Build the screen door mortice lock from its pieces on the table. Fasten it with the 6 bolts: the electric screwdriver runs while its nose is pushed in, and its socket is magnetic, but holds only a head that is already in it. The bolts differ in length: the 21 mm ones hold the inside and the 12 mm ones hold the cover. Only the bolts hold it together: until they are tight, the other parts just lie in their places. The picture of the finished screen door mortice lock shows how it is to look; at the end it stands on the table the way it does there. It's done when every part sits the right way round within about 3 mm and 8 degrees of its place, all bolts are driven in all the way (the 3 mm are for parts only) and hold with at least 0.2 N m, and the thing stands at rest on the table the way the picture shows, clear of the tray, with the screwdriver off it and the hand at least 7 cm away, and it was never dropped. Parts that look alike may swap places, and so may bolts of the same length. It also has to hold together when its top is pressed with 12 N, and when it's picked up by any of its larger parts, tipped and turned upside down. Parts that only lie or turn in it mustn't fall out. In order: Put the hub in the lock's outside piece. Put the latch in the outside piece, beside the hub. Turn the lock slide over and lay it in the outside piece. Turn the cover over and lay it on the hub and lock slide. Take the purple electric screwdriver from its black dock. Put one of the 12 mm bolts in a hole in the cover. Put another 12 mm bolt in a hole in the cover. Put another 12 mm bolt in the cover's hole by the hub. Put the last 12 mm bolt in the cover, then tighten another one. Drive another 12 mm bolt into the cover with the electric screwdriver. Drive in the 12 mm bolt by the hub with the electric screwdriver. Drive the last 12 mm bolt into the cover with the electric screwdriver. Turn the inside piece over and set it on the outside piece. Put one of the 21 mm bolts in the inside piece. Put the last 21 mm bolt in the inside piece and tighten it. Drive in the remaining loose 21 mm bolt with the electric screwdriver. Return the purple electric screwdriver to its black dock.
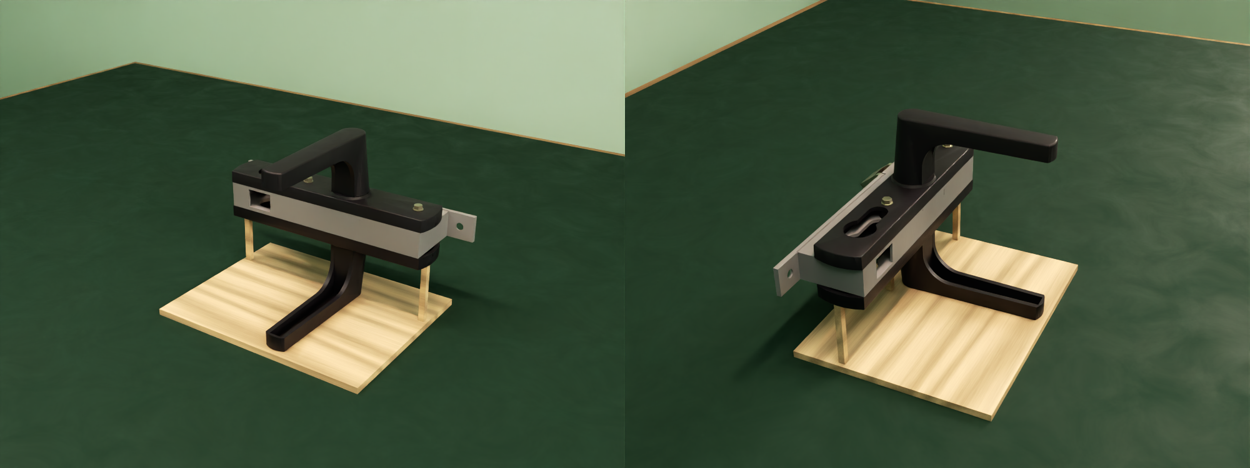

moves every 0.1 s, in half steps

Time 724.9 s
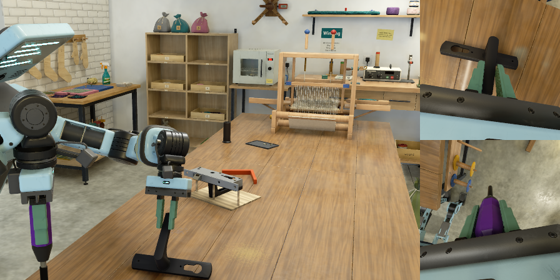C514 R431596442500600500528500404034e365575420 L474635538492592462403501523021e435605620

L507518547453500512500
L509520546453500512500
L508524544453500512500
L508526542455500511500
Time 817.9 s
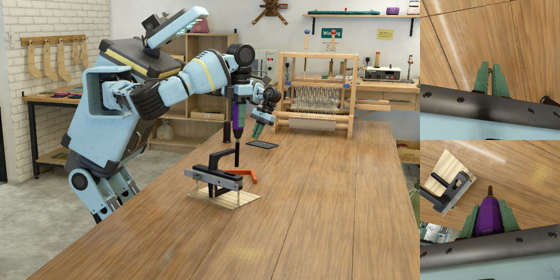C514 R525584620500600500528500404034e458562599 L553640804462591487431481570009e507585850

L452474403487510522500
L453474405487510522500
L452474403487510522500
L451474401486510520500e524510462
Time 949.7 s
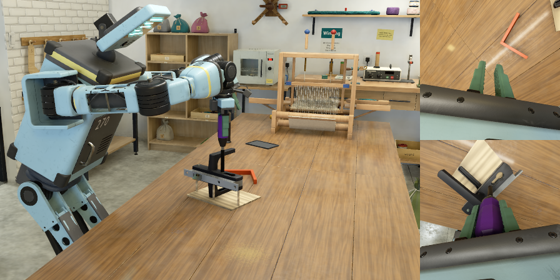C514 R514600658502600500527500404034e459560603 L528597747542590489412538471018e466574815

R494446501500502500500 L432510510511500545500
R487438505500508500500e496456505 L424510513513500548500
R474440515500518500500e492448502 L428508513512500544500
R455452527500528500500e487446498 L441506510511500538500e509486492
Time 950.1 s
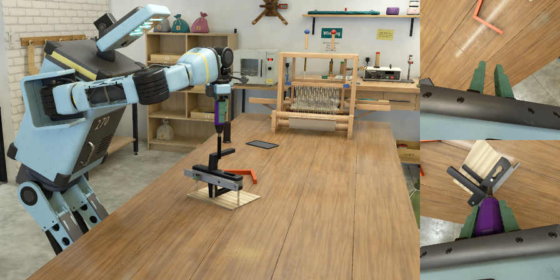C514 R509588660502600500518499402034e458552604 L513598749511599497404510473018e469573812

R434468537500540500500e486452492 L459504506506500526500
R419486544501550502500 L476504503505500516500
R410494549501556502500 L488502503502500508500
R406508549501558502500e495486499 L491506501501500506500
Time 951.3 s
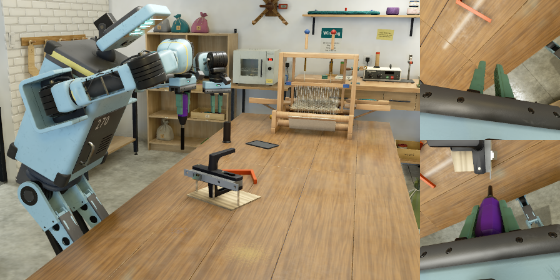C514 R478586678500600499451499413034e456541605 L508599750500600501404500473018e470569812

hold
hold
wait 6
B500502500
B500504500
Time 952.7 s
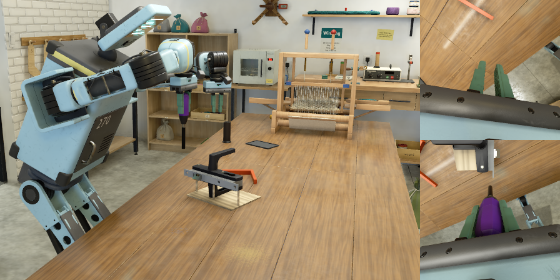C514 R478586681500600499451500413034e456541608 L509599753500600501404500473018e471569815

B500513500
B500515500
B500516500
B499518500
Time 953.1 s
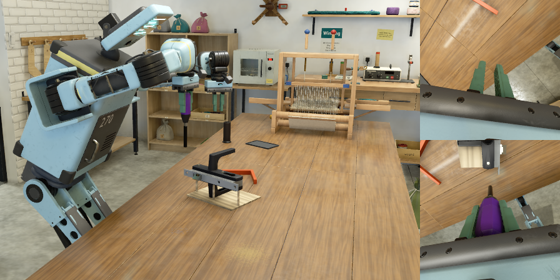C514 R480586687500600499451500413034e458541614 L511599759500600501404500473018e472569821

B499520500
B500521499
B500522499
B500524500
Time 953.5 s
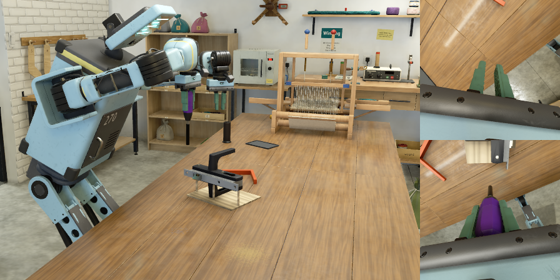C514 R482586695500600499451500413034e460541622 L513599768500600501404500473018e474569830

B500526500
B500528500
B499529500
B499530500
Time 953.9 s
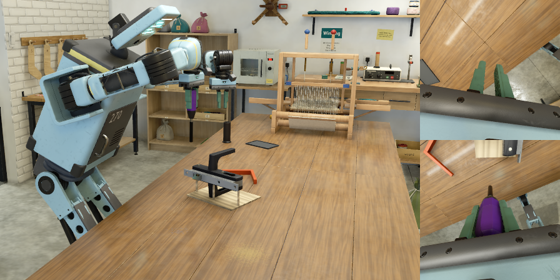C514 R485586707500600499451500413034e463541634 L516599779500600501404500473018e477569841

B500531500
B500532499
B500533499
B499534500
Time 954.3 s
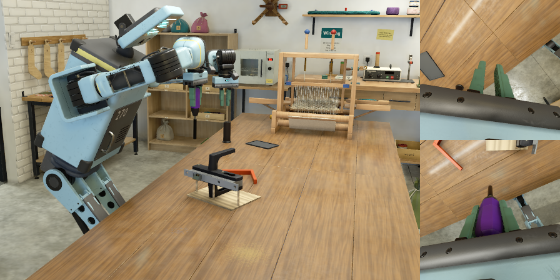C514 R488586720500600499451500413034e466541647 L519599792500600501404500473018e481569854

B499535500
B500536500
B500537500
B500538500
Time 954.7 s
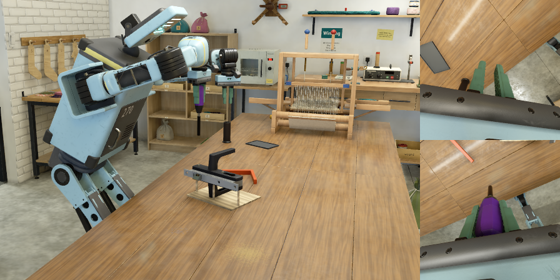C514 R492586735500600499451500413034e469541662 L523599808500600501404500473018e484569869

B499539499
B499539499
B499540500
B500540500
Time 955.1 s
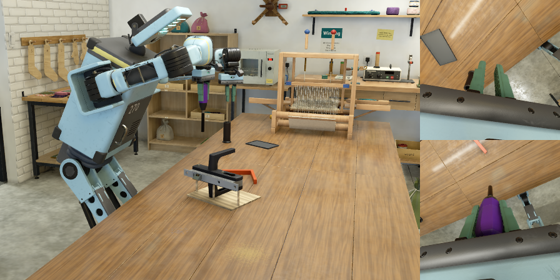C514 R495586749500600499451500413034e473541679 L526599822500600501404500473018e488569886

B500541500
B500541499
B499541499
B499541500
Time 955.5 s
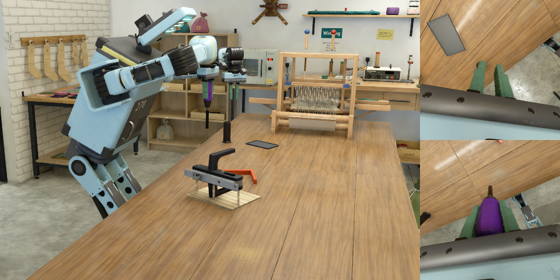C514 R500586769500600499450500413034e477541696 L531599841500600501404500474018e493569903

B500541500
B500542500
B500542500
B499541500
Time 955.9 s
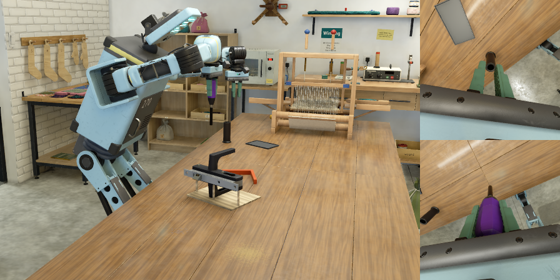C514 R504586786500600499450500413034e482541713 L535599858500600501404500474018e497569920

B499540499
B499540499
B500540500
B500540500
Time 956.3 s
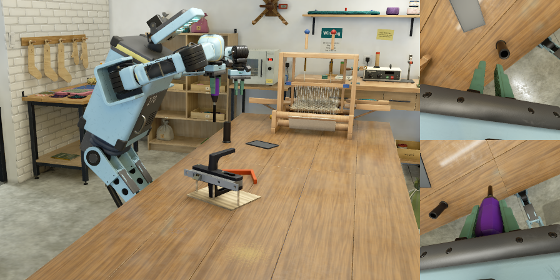C514 R508586803500600499450500413034e486541730 L539599875500600501404500474018e501569937

B500539500
B499538499
B499537500
B500537500
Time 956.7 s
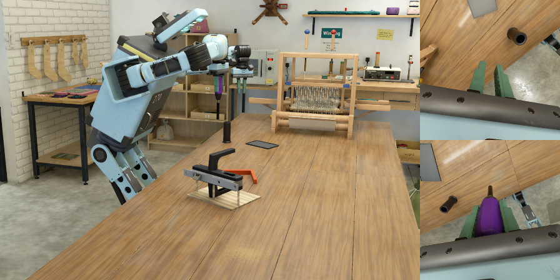C514 R512586819500600499450500413034e490541746 L543599891500600501403500474018e505569953

B500536500
B500535499
B499534499
B499533500
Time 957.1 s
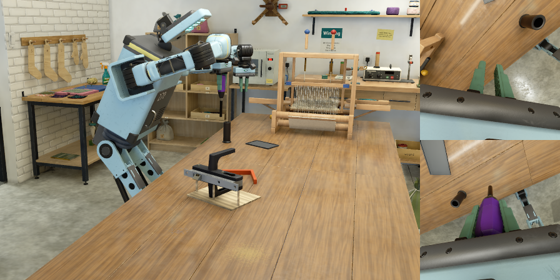C514 R516586833500600499450499413034e493541761 L548599906500600500403500474018e509569968

B500532500
B500530500
B500529500
B500528500
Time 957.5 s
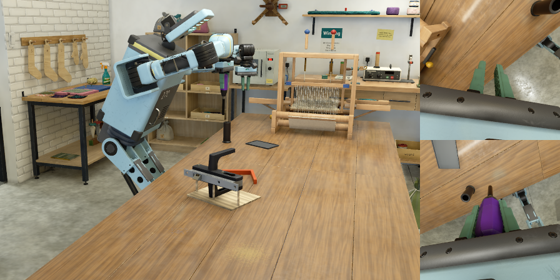C514 R519586846500600499450499413034e496541773 L551599919500600500403500474018e513569981

B500526500
B499525499
B499523499
B500522500
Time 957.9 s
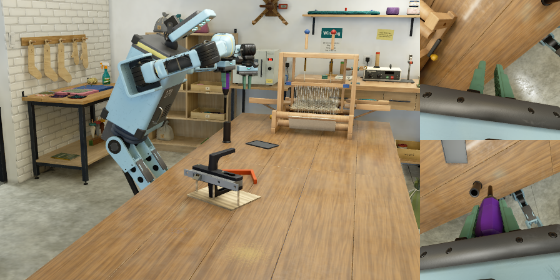C514 R522586857500600499450499413034e499541784 L553599929500600500403500474018e515569991

B500520500
B500519500
B500517500
B500515500
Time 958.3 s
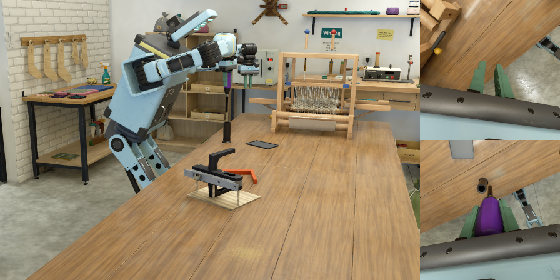C514 R524586865500600499450499413034e501541792 L555599937500600500403500474018e518569999

B500514500
B500512500
B500510500
B499508500
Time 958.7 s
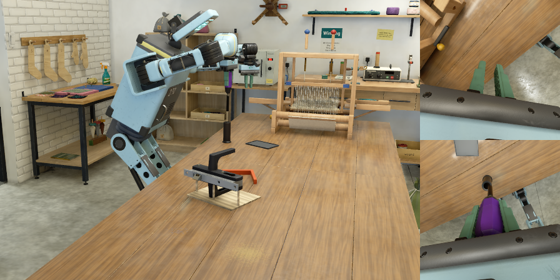C514 R525586870500600499450499413034e502541797 L557599942500600500403500474018e519569999

B499506500
B500505500
hold
hold
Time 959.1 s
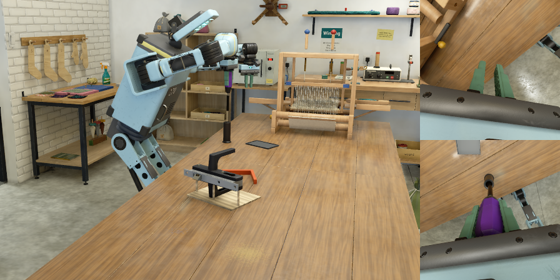C514 R526586872500600499450500413034e503541799 L557599944500600500403500474018e519569999

hold
hold
hold
hold
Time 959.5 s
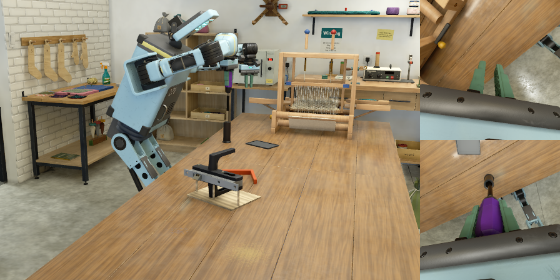C514 R526586872500600499450500413034e503541799 L557599944500600501403500474018e519569999

hold
hold
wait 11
R499504503
R499512505
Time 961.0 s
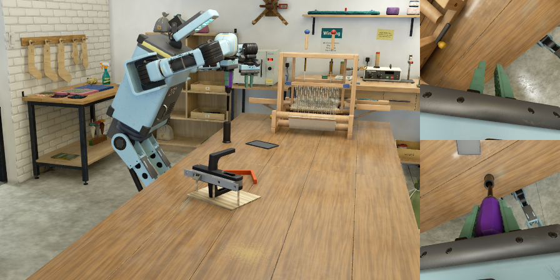C514 R526586872500600499450500413034e503541799 L557599944500600501403500474018e519569999

R498518508
R499522510500498500500
R499520510
R500514507
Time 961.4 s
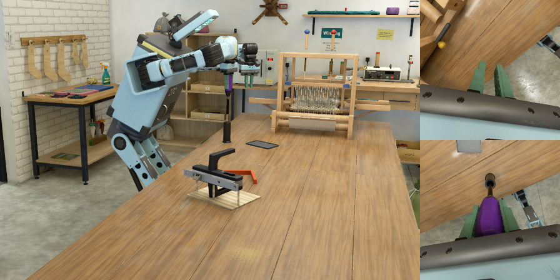C514 R525591874500600499451499413034e504543800 L557599944500600501403500474018e519569999

R500508504
R499506503
hold
hold
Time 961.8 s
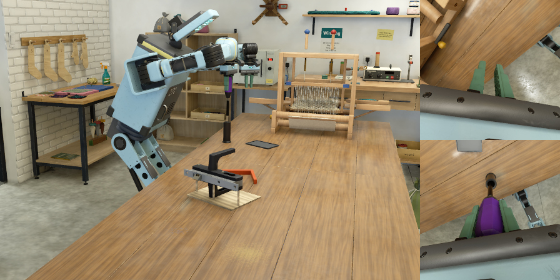C514 R525593875501600499451500413034e504544801 L557599944500600501403500474018e519569999

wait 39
R500502500
R497510499
R496518498
R498526497502500499500
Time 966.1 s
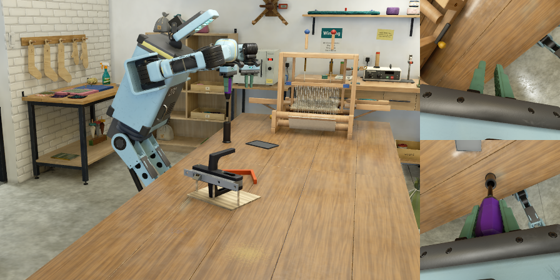C514 R525595874500600499451500413034e505545800 L557599944500600501403500474018e519569999

R500534496
R498542497
R499550498
R497556499
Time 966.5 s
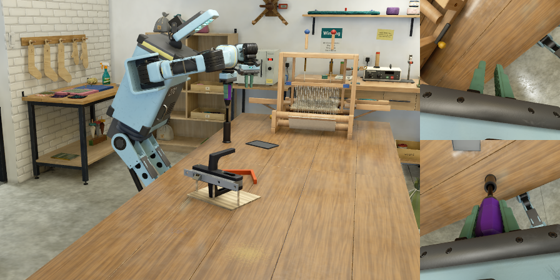C514 R525605874501600500451500413034e505550799 L557599944500600501403500474018e519569999

R500560500
R500562500
R500558500
R500548500
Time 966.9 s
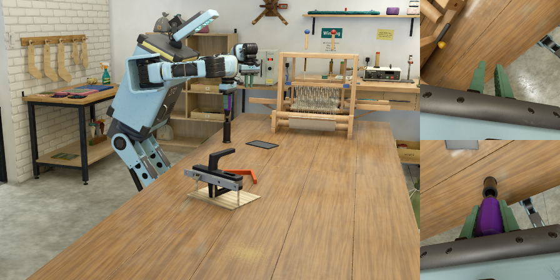C514 R525618874501600500451500413034e507557799 L557599944500600501403500474018e519569999

R500532500
R500518500
R498508501
hold
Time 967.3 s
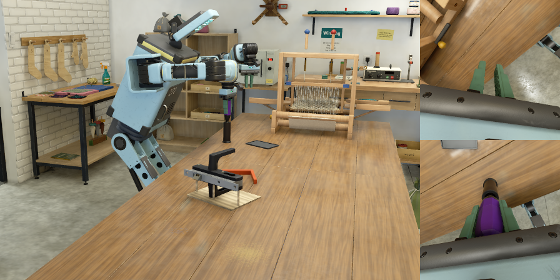C514 R525624874501600500451500413034e507560799 L557599944500600501403500474018e519569999

hold
hold
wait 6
R499502498
R499504498
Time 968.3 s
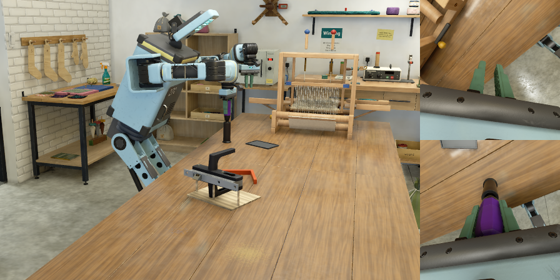C514 R525624873501600500451500413034e507561799 L557599944500600501403500474018e519569999

R500504500
R500504500
R500504500
R500506500
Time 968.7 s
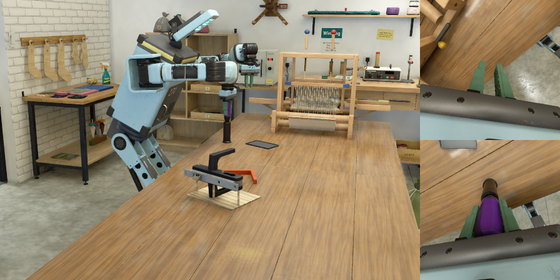C514 R525625873501600500451500413034e507561799 L557599944500600501403500474018e519569999

R500506500
R500504500
hold
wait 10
R500502500
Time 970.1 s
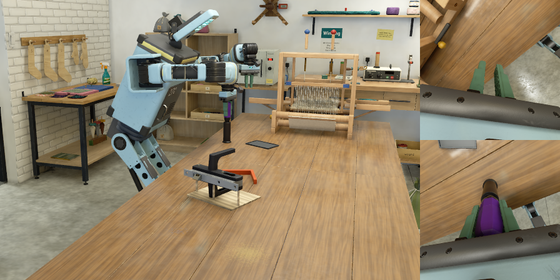C514 R525627873501600500451500413034e507562799 L557599944500600501403500474018e519569999

R500504500
R500504500
R500502500
hold
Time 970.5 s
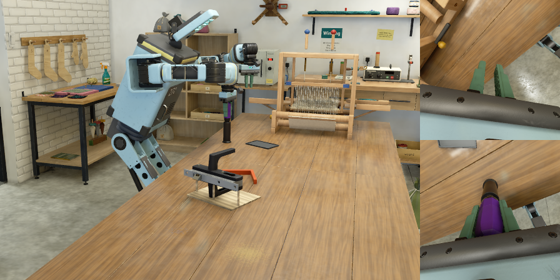C514 R525627874501600500451501413034e507563799 L557599944500600501403500474018e519569999

hold
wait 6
R500498500499500498522
R500500500
hold
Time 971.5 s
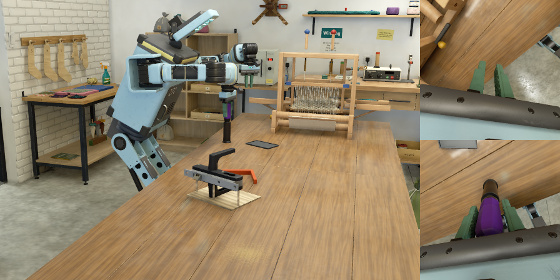C514 R525627874502600500451501413050e507563799 L557599944500600501403500474018e519569999

hold
hold
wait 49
R499492498
R499482498
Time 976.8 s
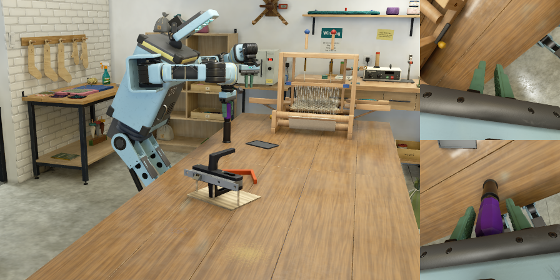C514 R525627874502600500451501413056e507562799 L557599944500600501403500474018e519569999

R500466500
R501450502
R501436502e497458502
R503424501
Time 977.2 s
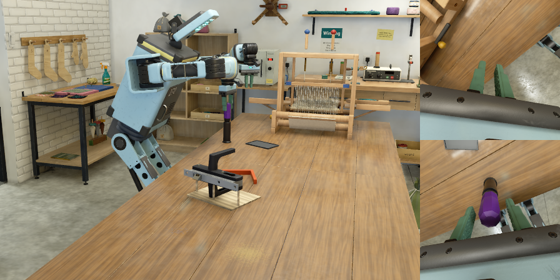C514 R525617874502600500451501413056e507556799 L557599944500600501403500474018e519570999

R510418497
R522418494
R537428492
R548434490
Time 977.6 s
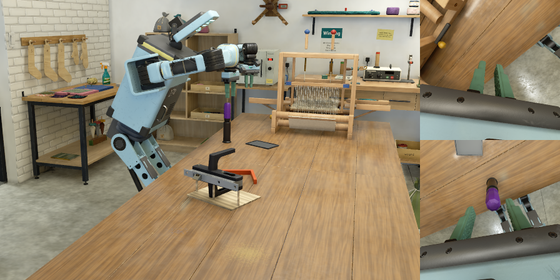C514 R529600872502600500451501413056e505548799 L557599944500600501403500474018e520570999

R545450489
R533468492
R506496499
R480520505
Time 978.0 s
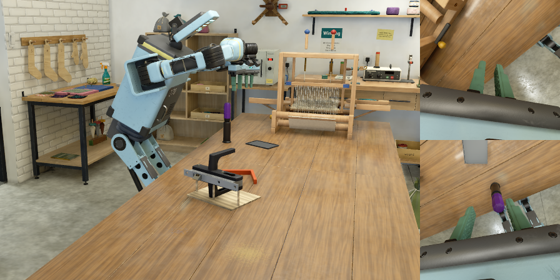C514 R536593871501600500451501413056e505545801 L557599944500600501403500474018e520570999

R461536509
R453542512
R460536510
R472524507
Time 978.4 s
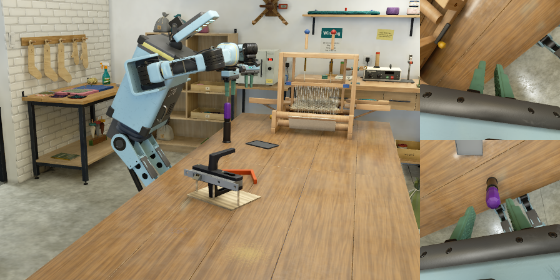C514 R527601873502600500451501413056e505548799 L557599944500600500403500474018e520570999

R483514503
R491508501
hold
hold
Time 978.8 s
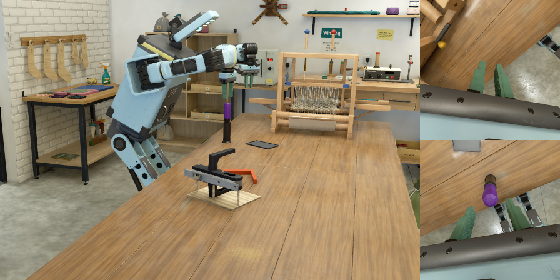C514 R525603874502600500451501413056e505549799 L557599944500600501403500474018e520570999

hold
hold
hold
hold
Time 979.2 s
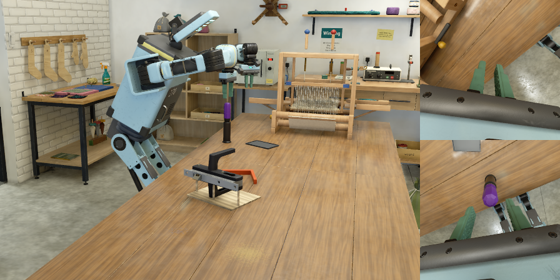C514 R525603874502600500451501413056e505549799 L557599944500600501403500474018e520570999

hold
hold
hold
hold
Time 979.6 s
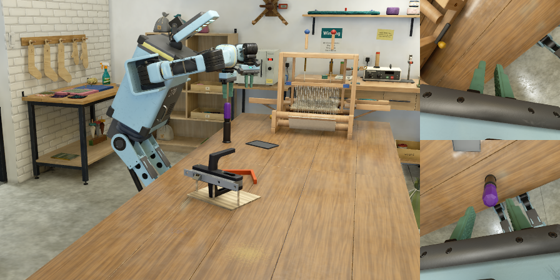C514 R525603874502600500451501413056e505549799 L557599944500600501403500474018e520570999

done
